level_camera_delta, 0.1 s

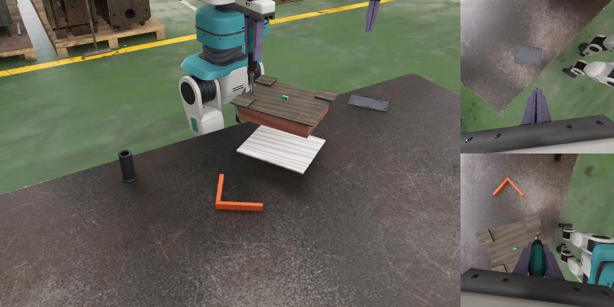R 68 481 1157, 0 100 0, -56 0 83, 27. L 539 540 1556, 0 100 1, -99 0 16, 2. Base. Camera 802, 0 59 81, 100 0 0

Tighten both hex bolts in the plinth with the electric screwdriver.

R497499498500500500490 L500500500500500500498 B500500500
